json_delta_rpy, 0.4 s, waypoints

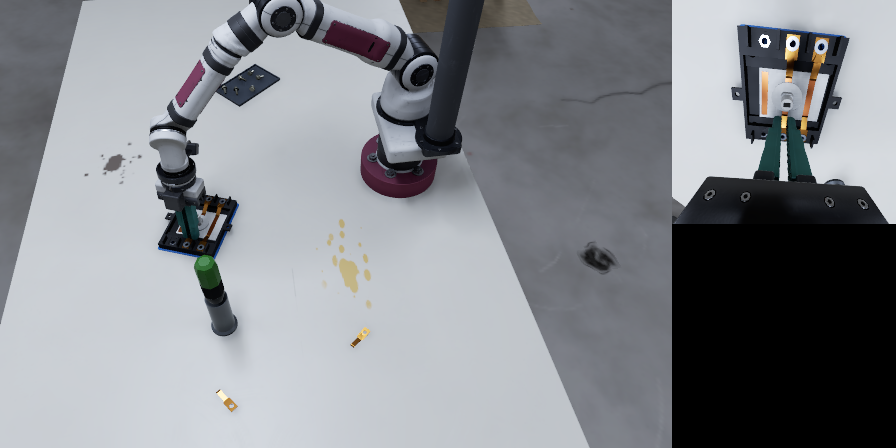R 461 131 784, 4 11 -99, -93 37 0, 7. Camera 275 837 1661, -10 -61 -78, -99 15 1

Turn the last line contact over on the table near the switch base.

{"arm": {"position": {"x": 0.0, "y": 0.1, "z": 0.1}, "rotation": {"roll": 0.0, "pitch": 0.1, "yaw": 0.0}, "grip": 0.27}}
